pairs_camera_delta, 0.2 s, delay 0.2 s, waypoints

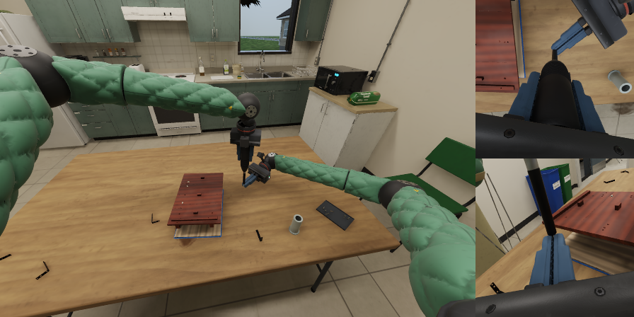R 36 120 777, -71 52 -48, -70 -43 57, 1. L 30 -4 674, -1 80 60, 99 10 -12, 36. Base. Camera 1489, 0 -80 -60

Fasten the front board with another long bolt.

R: position x=+1 y=+1 z=+0 rotation rx=+0.1 ry=+0.1 rz=+0.0 grip=-1 | L: position x=+0 y=+0 z=+0 rotation rx=-0.5 ry=+42.4 rz=+31.6 grip=-36 | base forward=+0 left=+0 turn_left=+0.0
